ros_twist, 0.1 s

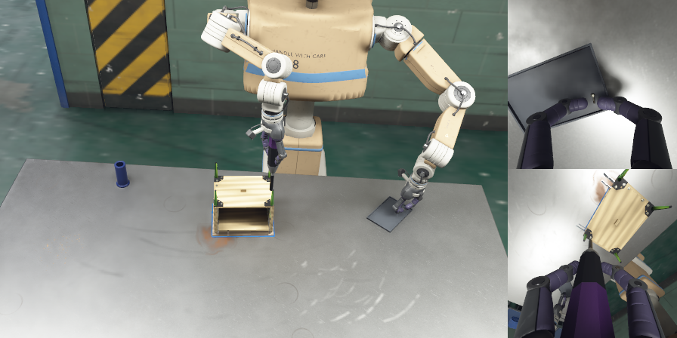R 434 -102 326, -5 6 -100, -82 -57 1, 27, tips 0 -26 145, 0 18 146. L 314 374 3, -12 -8 -99, -53 85 -1, 12, tips 0 15 130, 0 -14 130. Base. Camera 1726 -138 1416, -75 -1 -66, -4 100 3

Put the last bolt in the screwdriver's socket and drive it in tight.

right_twist: {linear: {x: 0.000, y: 0.000, z: 0.000}, angular: {x: 0.00, y: 0.00, z: 0.00}}
right_gripper: {position: 0.012}
right_thumb: {thumb_x: 0.000, thumb_y: 0.000, thumb_z: 0.000}
right_index: {index_x: 0.000, index_y: 0.000, index_z: 0.000}
left_twist: {linear: {x: 0.000, y: 0.000, z: 0.000}, angular: {x: 0.00, y: 0.00, z: 0.00}}
left_gripper: {position: 0.010}
left_thumb: {thumb_x: 0.000, thumb_y: -0.032, thumb_z: -0.002}
left_index: {index_x: 0.000, index_y: 0.026, index_z: -0.001}
cmd_vel: {linear: {x: 0.000, y: 0.000}, angular: {z: 0.00}}
